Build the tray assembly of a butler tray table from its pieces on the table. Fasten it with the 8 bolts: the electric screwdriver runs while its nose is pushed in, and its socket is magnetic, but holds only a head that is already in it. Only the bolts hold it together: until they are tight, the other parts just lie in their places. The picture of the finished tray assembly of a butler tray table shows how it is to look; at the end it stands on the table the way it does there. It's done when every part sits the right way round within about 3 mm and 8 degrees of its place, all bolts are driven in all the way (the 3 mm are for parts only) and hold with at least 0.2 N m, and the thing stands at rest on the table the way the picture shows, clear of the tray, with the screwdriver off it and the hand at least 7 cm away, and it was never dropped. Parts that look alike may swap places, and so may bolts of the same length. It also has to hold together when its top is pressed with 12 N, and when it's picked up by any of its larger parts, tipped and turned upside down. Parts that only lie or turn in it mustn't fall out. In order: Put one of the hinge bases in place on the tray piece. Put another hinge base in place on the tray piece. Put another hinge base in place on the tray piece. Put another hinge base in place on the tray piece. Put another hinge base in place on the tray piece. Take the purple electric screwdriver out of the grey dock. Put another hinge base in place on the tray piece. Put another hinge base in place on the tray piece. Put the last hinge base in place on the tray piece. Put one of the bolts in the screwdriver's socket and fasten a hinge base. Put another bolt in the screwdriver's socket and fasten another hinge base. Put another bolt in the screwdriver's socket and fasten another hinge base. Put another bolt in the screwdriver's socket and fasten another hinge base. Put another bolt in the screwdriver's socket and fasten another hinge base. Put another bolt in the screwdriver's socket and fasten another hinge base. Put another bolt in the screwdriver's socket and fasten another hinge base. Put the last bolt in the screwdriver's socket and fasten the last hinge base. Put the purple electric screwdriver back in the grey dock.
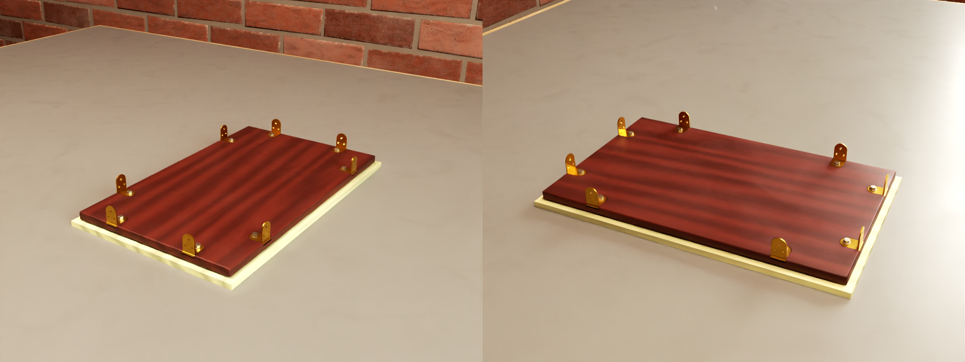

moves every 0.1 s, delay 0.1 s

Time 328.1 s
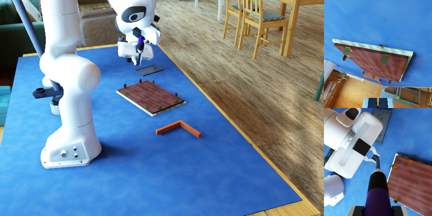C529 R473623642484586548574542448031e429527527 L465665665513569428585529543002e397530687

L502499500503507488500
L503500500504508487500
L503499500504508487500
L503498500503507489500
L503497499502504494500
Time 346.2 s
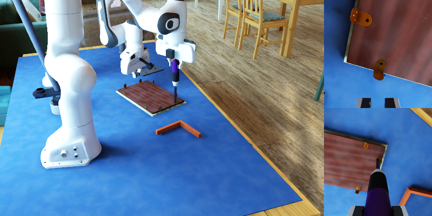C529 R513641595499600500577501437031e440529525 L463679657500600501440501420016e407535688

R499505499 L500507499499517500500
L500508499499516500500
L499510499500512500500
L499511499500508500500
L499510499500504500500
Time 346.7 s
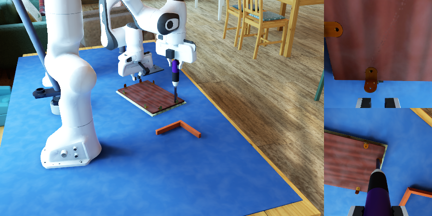C529 R513641595499600500577501437031e440529525 L463683657500600500420500440016e412538691

R500505499 L500508500
hold
L500502500
hold
hold
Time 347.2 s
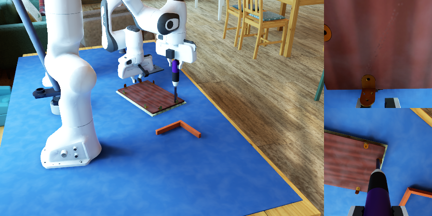C529 R513641595499600500577501437031e440529525 L463686657500600500419500441016e415541691

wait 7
L500502500
L500505500
L500507500
L500507500
L499505500
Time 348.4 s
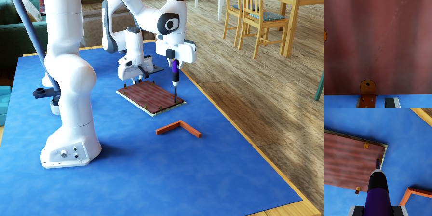C529 R513641595499600500577501437031e440529525 L463688657501600500419501441016e417542691

L499503500
hold
L500501500
hold
L500500500500500500484
hold
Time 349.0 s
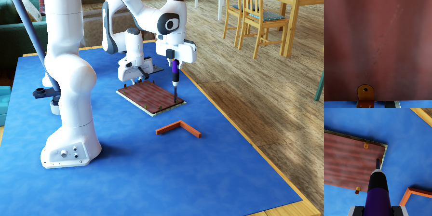C529 R513641595499600500577501437031e440529525 L463689657501600500419500441016e418543691

hold
hold
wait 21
R500501500499500501500 L499499500
R502498502498500502500 L498498501
R505499507496500503500 L495498504
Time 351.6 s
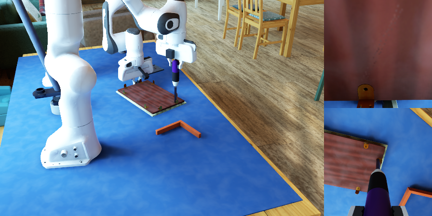C529 R513641595499600500577501437031e440529525 L463689657501600500419500441011e418543691

R509500511494500505500 L492499505
R515501516492500508500 L491500505
R519502520490501510500 L491501504
R520504522489500510500 L494502503
R519505522489500510500 L499502502500500500514
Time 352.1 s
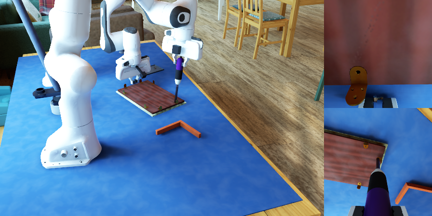C529 R519641601485598485577502436031e451535534 L459689659501600500419501441011e416541691

R517506520490500510500e528533532 L501501501500500500505
R513506518491500509500
R510506514492500507500
R508506510494500506500
R505502506496500504500
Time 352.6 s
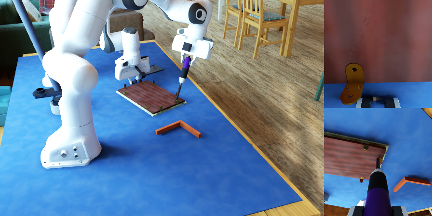C529 R527644611469589468577503436031e465552549 L459689660501600500419501442016e417542691

R503497503497500502500
R503492502499500501500 L500497500
R503488501 L500495500
R501481495501500499500 L501493500
R498474486502500498500 L500493500
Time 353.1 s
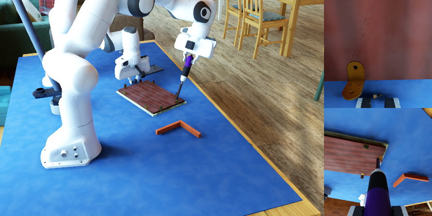C529 R529642613465587464576504436031e468557552 L459688660501600500419501441016e416541691

R494472471505500496500 L500495500
R490476457506500494500
R486478451507501493500
R483480451507500493500
R484481451507500493500
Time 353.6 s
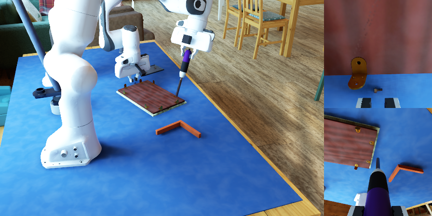C529 R525630596473592472577503436031e455538536 L459686660501600500419501441016e414539691

R484483451507500494500
R485482452507500494500
R484481454507500494500
R485480453507500493500
R486482453507500493500
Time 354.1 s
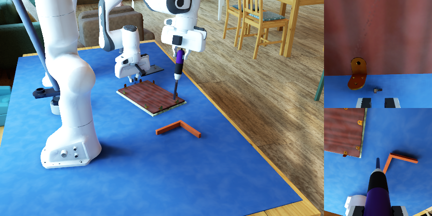C529 R516621570485598485577502437031e431525515 L459686660501600500419501442016e414540691

R486482454507501494500
R485483458506501495500
R487485463505500495500
R489488469503500496500
R492491476502500498500
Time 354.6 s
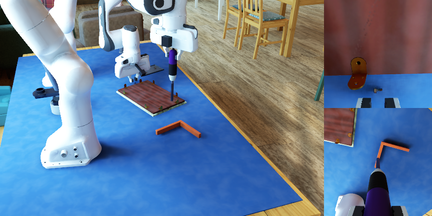C529 R508612547497600498577501437031e406526497 L459686660501600500419501442016e414540691

R495493483
R497495491
R499496496
hold
hold
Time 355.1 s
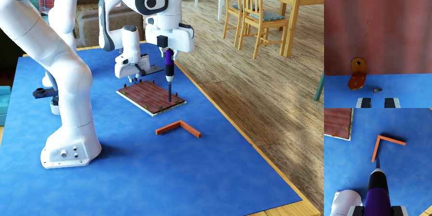C529 R505609539499600500577501437031e398529492 L459686659501600500419501442016e414539691

hold
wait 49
L500499500
L500497500
L500495501
L501490500
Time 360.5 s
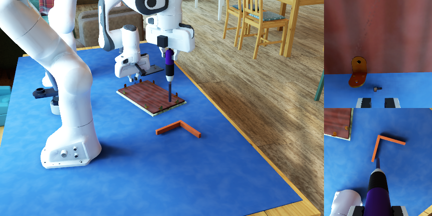C529 R505609539499600500577501437031e398529493 L459685660501600500419501442016e413539691

L502485500500498500494
L504481501500492500500
L505482503500485500500
L506486504500482500500
L507490505500481500500
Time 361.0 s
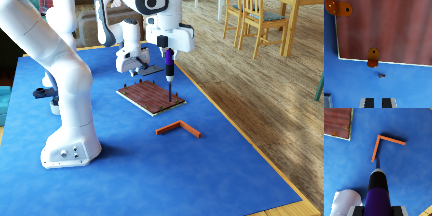C529 R505609539499600500577501437031e398529493 L461677660501600500429501430009e405534689

L508493506500481500500
L509494506500481500500
L509495507500481500500
L509496507500481500500
L509497506501481500500
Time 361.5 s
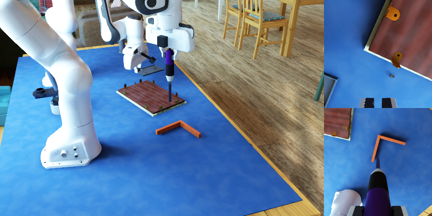C529 R505609539499600500577501437031e398529493 L465674664501600500459500409009e401532688

L509498506501481500500
L510498507500482500500
L510499507500482500500
L510499507500481500500
L509500506500481500500
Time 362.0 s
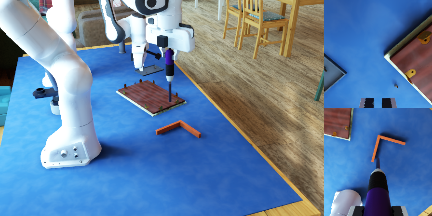C529 R505609539499600500577501437031e398529492 L470673667500600501493501400009e402533687

L510500507500481500500
L509501507500481500500e505503505
L509501507500481500500
L509501508500481500500
L509501508500482500500
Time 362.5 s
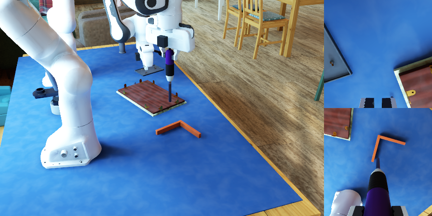C529 R505609539499600500577501437031e398529492 L475673671500600500530500405009e405534689

L509501508500482500500
L508501508500481500500
L508501508500481500500
L507500509500481500500
L506500508500481500500
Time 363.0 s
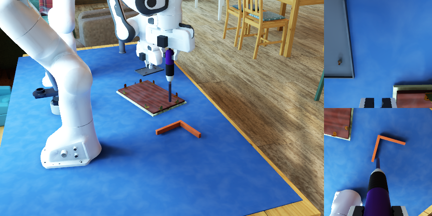C529 R505609539499600500577501437031e398529493 L480673675500600500559500419009e407535689

L506500509501481499500
L505501510501481499500
L505501511500481500500
L506501511500481500500
L505500511500482500500
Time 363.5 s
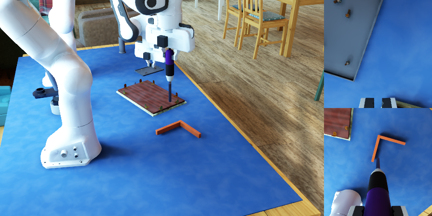C529 R505609539499600500577501437031e398529493 L483674681500600501586500449009e409536689

L504501511500482500500
L503501512500481500500
L503501512500481500500
L502501511500481500500
L501502511500481500500
